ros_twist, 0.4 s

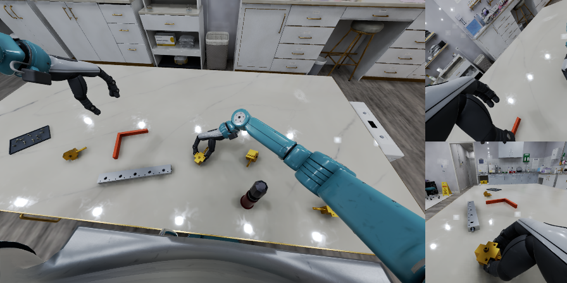R 435 84 25, -62 25 -74, 38 93 0, 15, tips 15 30 124, 21 61 125, 4 59 124. L 452 341 273, 0 0 -100, -99 17 0, 60, tips 15 -9 124, 21 -84 126, 4 -85 125. Base. Camera 161 7 538, 57 6 -82, 10 -100 0

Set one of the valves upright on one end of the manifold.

right_twist: {linear: {x: -0.001, y: -0.001, z: 0.054}, angular: {x: 0.05, y: -0.04, z: 0.07}}
right_gripper: {position: 0.000}
right_thumb: {thumb_x: 0.000, thumb_y: 0.000, thumb_z: 0.000}
right_index: {index_x: 0.000, index_y: 0.000, index_z: 0.000}
right_middle: {middle_x: 0.000, middle_y: 0.000, middle_z: 0.000}
left_twist: {linear: {x: 0.000, y: 0.000, z: 0.000}, angular: {x: 0.00, y: 0.00, z: 0.00}}
left_gripper: {position: 0.060}
left_thumb: {thumb_x: 0.000, thumb_y: 0.000, thumb_z: 0.000}
left_index: {index_x: 0.000, index_y: 0.000, index_z: 0.000}
left_middle: {middle_x: 0.000, middle_y: 0.000, middle_z: 0.000}
cmd_vel: {linear: {x: 0.000, y: 0.000}, angular: {z: 0.000}}
